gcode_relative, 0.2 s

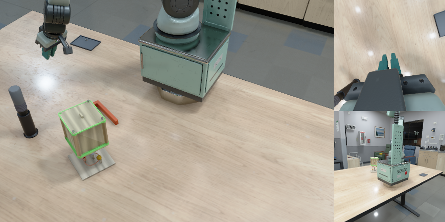R 226 -434 150, -5 -46 -89, -99 10 0, 12. Camera 950 440 893, -63 -34 -70, -48 88 1

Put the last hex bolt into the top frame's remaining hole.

G91 G1 X-39.4 Y-18.8 Z-12.4 A3.7 B-0.5 C0.5 S12.2
